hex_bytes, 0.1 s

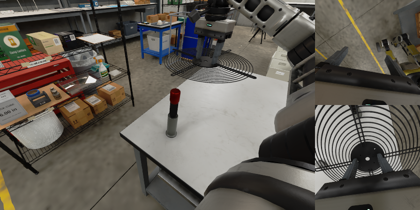R 178 188 492, 0 100 0, -63 0 78, 57. L -427 223 -28, 0 100 0, 99 0 15, 110. Base. Head -39 40. Camera 1229, 0 64 77, 100 0 0

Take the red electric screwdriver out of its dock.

8B77FF7F880880867E611800800800800800800009800800800800800
